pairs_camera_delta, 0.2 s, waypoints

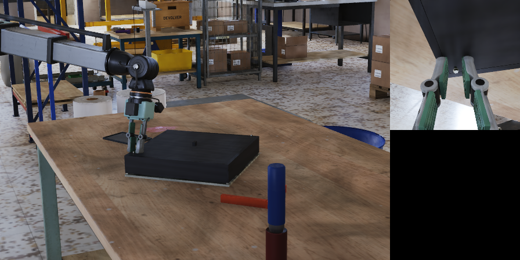R -170 50 1861, -10 99 4, 86 11 -50, 17. Base. Camera 583, -2 -97 -25

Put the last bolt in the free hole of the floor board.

position x=+0 y=-2 z=+0 grip=+1
